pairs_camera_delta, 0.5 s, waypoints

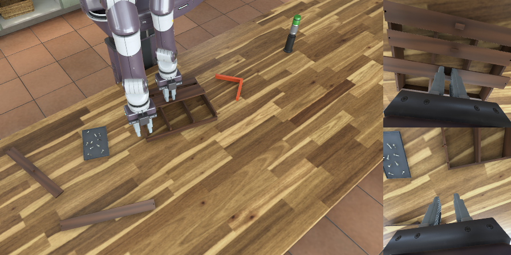R -168 8 1116, 0 63 78, 92 -30 25, 32. L -91 -127 1313, -1 63 78, 92 -30 25, 17. Base. Camera 1022, 1 -63 -77

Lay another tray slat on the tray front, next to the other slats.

R: position x=+0 y=+0 z=+0 | L: position x=+6 y=+11 z=+25 rotation rx=+0.1 ry=+0.0 rz=+0.0 grip=-17 | base forward=+0 left=+0 turn_left=+0.0
